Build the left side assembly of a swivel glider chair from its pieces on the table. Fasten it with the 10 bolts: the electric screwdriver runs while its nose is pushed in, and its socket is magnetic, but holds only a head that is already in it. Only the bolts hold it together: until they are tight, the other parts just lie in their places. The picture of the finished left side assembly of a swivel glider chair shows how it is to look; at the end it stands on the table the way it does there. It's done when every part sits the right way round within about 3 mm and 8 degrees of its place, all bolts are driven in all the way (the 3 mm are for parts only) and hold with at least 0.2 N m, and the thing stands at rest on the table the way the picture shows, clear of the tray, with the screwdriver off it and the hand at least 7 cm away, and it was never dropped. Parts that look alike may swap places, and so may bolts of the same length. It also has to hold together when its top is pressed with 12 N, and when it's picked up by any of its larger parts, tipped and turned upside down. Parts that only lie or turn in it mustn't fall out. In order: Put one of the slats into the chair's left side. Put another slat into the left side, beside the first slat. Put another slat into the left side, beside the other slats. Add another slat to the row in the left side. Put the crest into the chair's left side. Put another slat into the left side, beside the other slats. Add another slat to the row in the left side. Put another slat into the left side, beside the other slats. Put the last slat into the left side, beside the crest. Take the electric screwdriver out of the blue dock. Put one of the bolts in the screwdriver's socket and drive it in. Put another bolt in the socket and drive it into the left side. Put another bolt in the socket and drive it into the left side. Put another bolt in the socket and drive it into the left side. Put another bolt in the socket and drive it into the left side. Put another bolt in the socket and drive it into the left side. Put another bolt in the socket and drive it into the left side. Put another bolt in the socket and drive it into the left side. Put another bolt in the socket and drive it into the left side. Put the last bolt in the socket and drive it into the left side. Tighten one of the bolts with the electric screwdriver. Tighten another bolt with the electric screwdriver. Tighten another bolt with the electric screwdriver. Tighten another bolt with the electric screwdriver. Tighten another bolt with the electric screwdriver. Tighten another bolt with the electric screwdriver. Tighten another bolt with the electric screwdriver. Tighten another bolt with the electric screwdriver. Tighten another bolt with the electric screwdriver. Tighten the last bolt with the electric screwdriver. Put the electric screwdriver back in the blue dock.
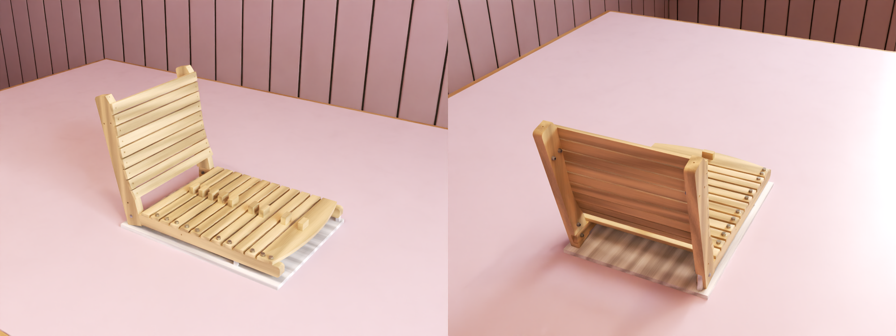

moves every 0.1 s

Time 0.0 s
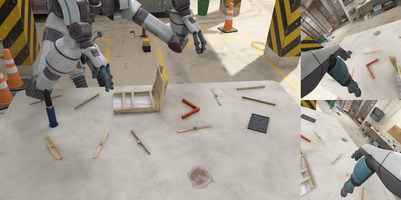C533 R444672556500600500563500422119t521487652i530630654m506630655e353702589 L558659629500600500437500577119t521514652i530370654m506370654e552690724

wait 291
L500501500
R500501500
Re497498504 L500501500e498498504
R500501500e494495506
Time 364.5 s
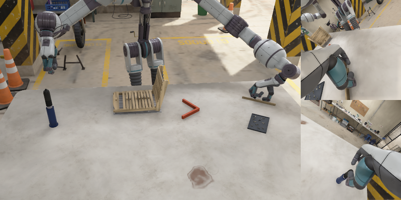C533 R382669573501600496502496400014t524534633i526583635m508554593e354657704 L668743622489599492593507465017t524468633i526415635m509445593e639653696

L498503494
L497500492
L496499493
L496500493
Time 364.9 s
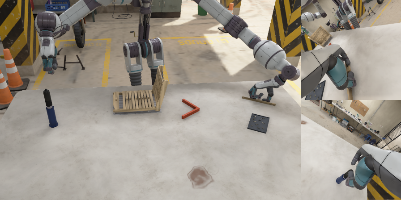C533 R382669573501600496502496400014t524534633i526583635m509554593e354657704 L667743619490599492593507465017t524468633i526415635m509445593e637652693

L498499494
L498499494
L498498495
L497497495
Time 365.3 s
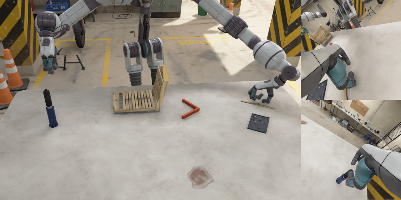C533 R382669573501600496502496400014t524534633i526583635m509554593e354657704 L666742616490599492593507465017t524468633i526415635m509445593e636652691

L497496496
L497496495
L497496494
L497495494
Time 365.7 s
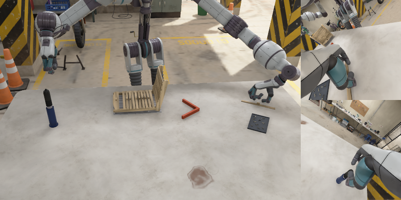C533 R382669573501600496502496400014t524534633i526583635m508554593e354657704 L665740614490599492593507465017t524468633i526415635m509445593e636651690

L498494495
L499495497
L499497498
hold
hold
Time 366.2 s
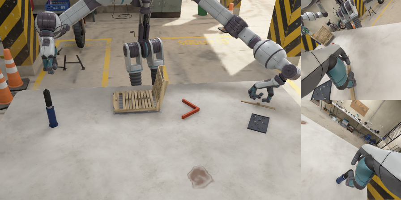C533 R382669573502600496502496400014t524534633i526583635m508554593e354657704 L664738612490599492593507465017t524468633i526415635m509445593e636651689

hold
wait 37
L499501498
L498501494500501500500t500497499i500502499m500500499
L497501490t501495499i501505499m500501496
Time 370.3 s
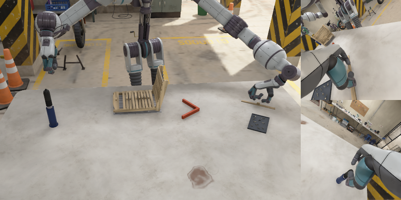C533 R382668573501600496502496400014t524534633i526583635m508554593e354657704 L663739611489599492593507464015t524467633i526417634m509445592e635650687

L496501488t501495499i501505499
L496503491t500496499i500504499m500500496
L498504496t499502501i499498501m500499503
L500505500
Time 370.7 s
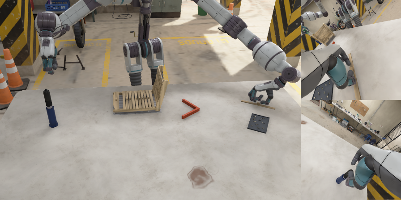C533 R382669573501600496502496400014t524534633i526583635m509554593e354657704 L662740608489599492593507464011t524464633i526419634m509446590e632649681

L499506501t500503501
L500505500
L501503499
L501502499
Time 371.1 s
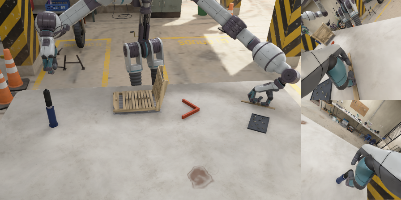C533 R382669573501600496502496400014t524534633i526583635m509554593e354657704 L662742608489599492593507464014t524466633i526418635m509445592e631648679

hold
hold
Lt500499500i500501500
Lt500496500i500505500
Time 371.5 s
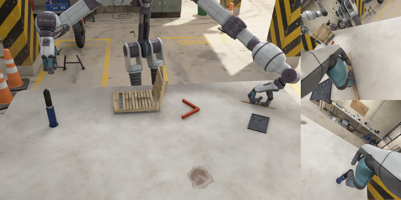C533 R382669573502600496502496400014t524534633i526583635m509554593e354657704 L662742608490599492593507464013t524465633i526418635m509445592e630648679

hold
Li500505500
Li500505500
Lt500498500
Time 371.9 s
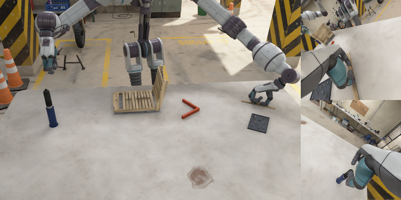C533 R382669573502600496502496400014t524534633i526583635m508554593e354657704 L662742608490599492593507464006t524462633i527425635m509445592e630648679

Li500504500
Lt500501500i500501500
Lt500499499i500502499m500501499
Lt501497498i501504498m500501496
Lt501496498
Lt501495499i501505499m500500496
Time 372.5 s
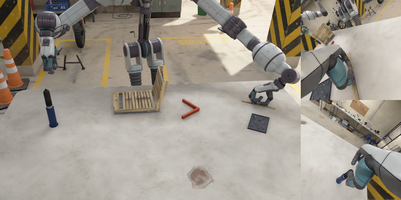C533 R382669573502600496502496400014t524534633i526583635m509554593e354657704 L662742608490599492593507464004t524461632i527427634m509446589e630648679

Lm500500496
Lm500500496
Lt500494499i500505498m500500496
Lm500500496
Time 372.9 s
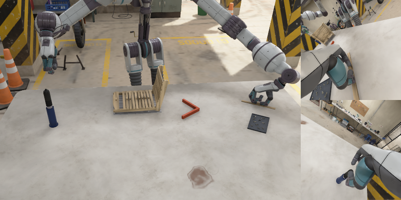C533 R382669573502600496502496400014t524534633i526583635m508554593e354657704 L662742608490599492593507464004t524461633i527427635m509446583e630648679

Li501505498m500500496
Lt501495498
Lm500499498
hold
Lm500498499
Lm500499499
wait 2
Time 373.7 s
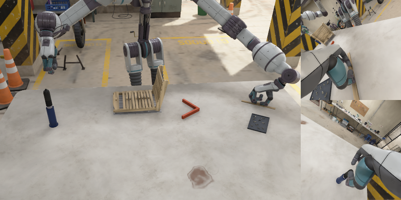C533 R382669573502600496502496400014t524534633i526583635m508554593e354657704 L662742608490599492593507464004t524460633i527427635m509444579e630648679

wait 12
L500500500
L500492500
L501481500500499500500e515500521
L500467500500496500500t501496499
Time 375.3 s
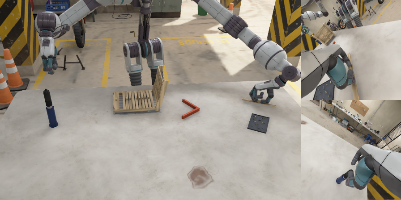C533 R382669573502600496502496400014t524534633i526583635m508554593e354657704 L662738608490599492593506464004t524460633i527427635m509444579e634649683

L496457500500494500500i501504498
L489452500500492500500
L482451500500491501500
L476452500499490502500i500504498e516501535
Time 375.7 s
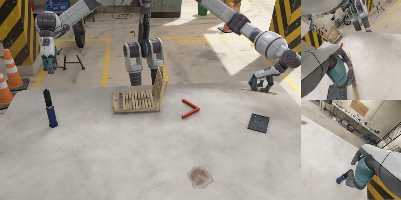C533 R382669573502600496502496400014t524534633i526583635m509554593e354657704 L657716607493599491597505477005t524461633i527427635m509444579e642650699

L472453501499489502500
L469456503500489502500
L468458503500488502500
L466461502500488502500
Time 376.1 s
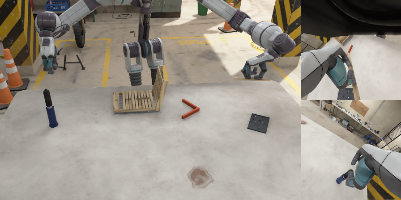C533 R382669573502600496502496400014t524534633i526583635m508554593e354657704 L643697608495599489600505494005t524461633i527427635m509444579e648650713

L462464501500488502500
L458466499500487502500
L456469498500487501500
L454474499499486501500e502502514
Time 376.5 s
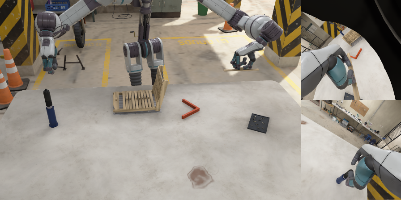C533 R382669573502600496502496400014t524534633i526583635m509554593e354657704 L625683608497599489599504513005t524461633i527427635m509444579e649651720

L451478500499486502500
L449482500499486502500
L449485500500486502500
L448488500500486501500
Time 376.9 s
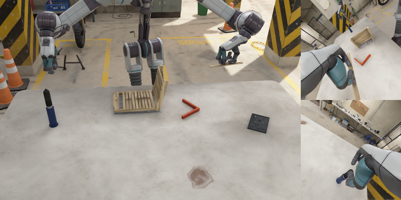C533 R382669573502600496502496400014t524534633i526583635m508554593e354657704 L607676609499599488595505531005t525461633i527427635m509444579e648653724

L446490501499485501500
L445493502499485501500
L447495501499485501500
L448498500499485501500
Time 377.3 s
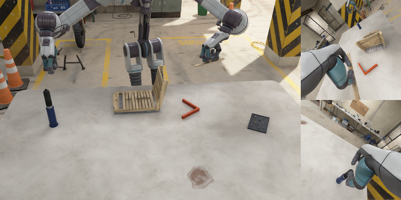C533 R382669573501600496502496400014t524534633i526583635m508554593e354657704 L581673609502599488584505554005t525461633i527427635m509444579e645658724

L448502500499485501500
L446503500500485501500
L446501500500485501500
L447500500499485500500
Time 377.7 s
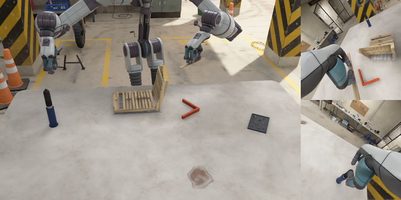C533 R382669573501600496502496400014t524534633i526583635m509554593e354657704 L558674609504599489569505572005t525461633i527427635m509444579e637666717

L448500501499486500500
L447500501499486500500e463526473
L447501501500485500500
L447502500500485500500
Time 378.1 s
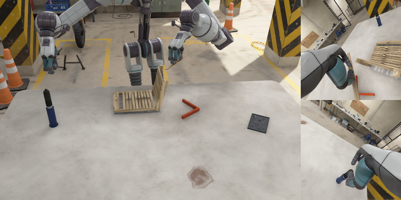C533 R382669573501600496502496400014t524534633i526583635m508554593e354657704 L535674610506599490551506586005t525461633i527427635m509444579e622677705

L448503498499486499500t500496498
L448507498500486499500
L447510499500486500500
L447514500500487499500
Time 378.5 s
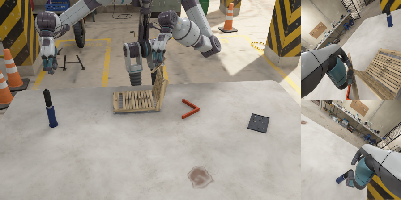C533 R382669573501600496502496400014t524534633i526583635m509554593e354657704 L516677609507599491534506594004t524460633i527427635m509444579e600686693

L449517502500487499500
L451521501500487499500
L453525500499488499500
L455530500499489500500
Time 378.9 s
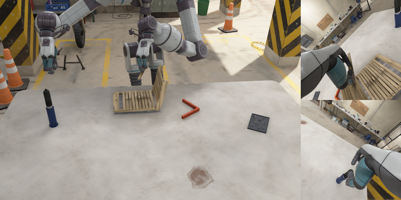C533 R382669573501600496502496400014t524534633i526583635m508554593e354657704 L494685609509599493515506599004t524460633i527427635m509444579e578692689

L457535501500489500500e460511504
L460539502500489499500
L463540501500489499500
L466542501500490500500e478503499
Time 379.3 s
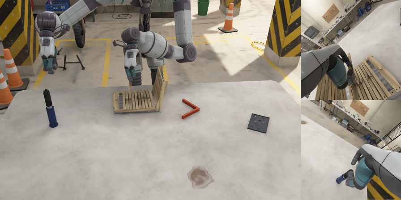C533 R382669573501600496502496400014t524534633i526583635m508554593e354657704 L475703610511599496496505600004t524460633i527427635m509444579e561697691

L468542501499491500500e493492482
L473540500499492500500e500485473
L477539501500492501500e494491482
L483536500501494501500
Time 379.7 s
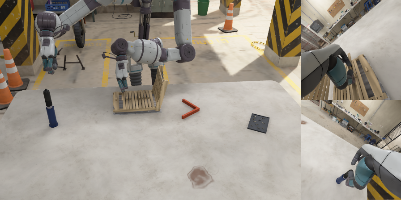C533 R382669573501600496502496400014t524534633i526583635m508554593e354657704 L463720610511599496483506598004t524460633i527427635m509444579e558693683

L488533500501497501500
L494524499
L498519500e500501504
L500513500500500500500
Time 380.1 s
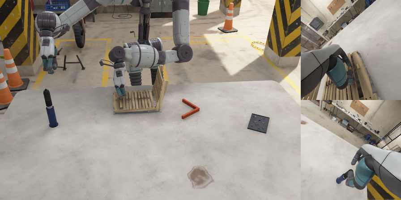C533 R382668573502600495502495400014t524534633i526583635m508554593e354657704 L461730610511599497482505598004t524460633i527427635m509444579e554695686

L501506500
L500504500
L500503499
hold
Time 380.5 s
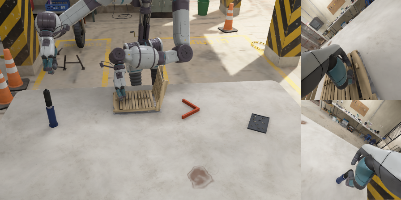C533 R382669573502600496502496400014t524534633i526583635m509554593e354657704 L461732610512599497481505598004t524460633i527427635m509444579e554695686

L500500500
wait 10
Lt501496499
hold
hold
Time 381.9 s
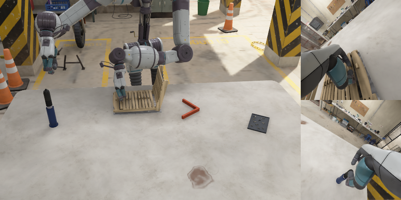C533 R382669573502600496502496400014t524534633i526583635m508554593e354657704 L461732610511599497482505598005t524461633i527427635m509444579e554695686

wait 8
Lt500496499
hold
hold
hold
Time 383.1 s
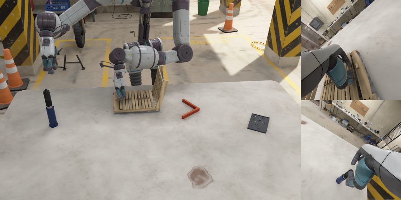C533 R382669573502600496502496400014t524534633i526583635m508554593e354657704 L461732610511599497482505598005t524461633i527427635m509444579e554695686

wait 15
L500501500
hold
L500502499
L500502499
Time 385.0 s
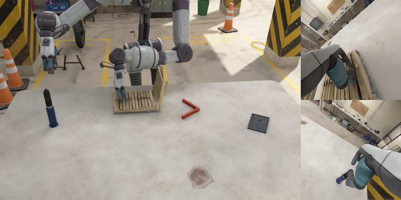C533 R382669573502600496502496400014t524534633i526583635m508554593e354657704 L461733610512599497482505598005t524461633i527427635m509444579e554695686

hold
L500501500
hold
L500501500
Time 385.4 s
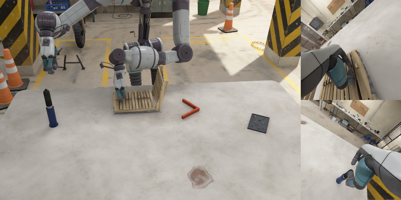C533 R382669573502600496502496400014t524534633i526583635m508554593e354657704 L461733610511599497482505598005t524461633i527427635m509444579e554695687

L500502500
L500503500
L500503499
Lt501496498
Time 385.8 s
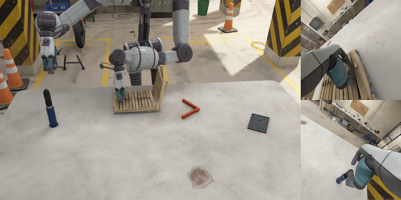C533 R382669573502600496502496400014t524534633i526583635m508554593e354657704 L461734610511599497482505598005t524461633i527427635m509444579e554695687

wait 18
Li501503499
hold
hold
Li500503499
hold
hold
hold
hold
hold
hold
hold
hold
hold
hold
Lt500497499i500502499
Lt500499500i500501500
Lt500501500i500499500
hold
Lt500501500i500499500
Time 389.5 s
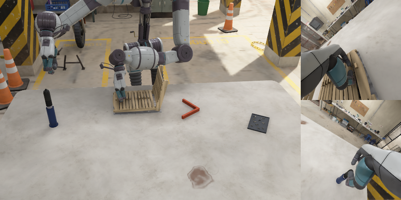C533 R382669573502600496502496400014t524534633i526583635m508554593e354657704 L461734609511599497482505598007t524463633i527426635m509444579e554695687

Lt500501500i500498500
Lt500503500i499497500
Li499496500
hold
Li500499500
Lt500504500i499495500m500501504
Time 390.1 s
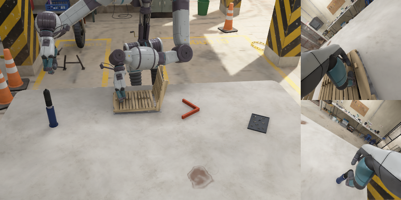C533 R382669573502600496502496400014t524534633i526583635m508554593e354657704 L461734609511599497482505598012t524466633i526422635m509444579e554695687

L500499500m500500507
L499498500t501504500m500500507
L499497500t501500500m500500507
L500497501t500498500m500501506
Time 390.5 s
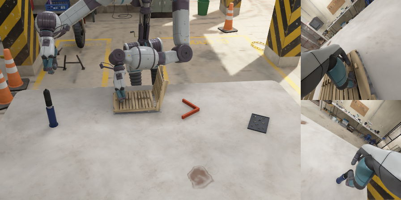C533 R382669573502600496502496400014t524534633i526583635m508554593e354657704 L461733609511599497482505598018t524470633i526418635m509445587e554695687

L500496501t500497500m500501505
L500495500
L500493500m500500502
L501494500
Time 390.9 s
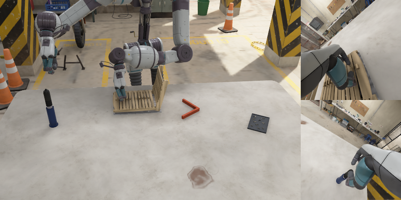C533 R382669573502600496502496400014t524534633i526583635m509554593e354657704 L461731610511599497481505598015t524467633i526418635m509446592e554695686

hold
hold
hold
hold
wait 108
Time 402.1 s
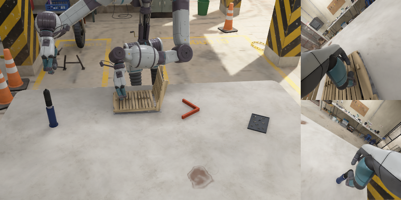C533 R382669573502600496502496400014t524534633i526583635m509554593e354657704 L461731610511599497482505598015t524467633i526418635m509446593e554695686

L503495499t500497500i501503500
L509485497t500496500i501505500e509497494
L517475495500499500500t500496500e516493489
L524467495500498501500i500505500e526485479
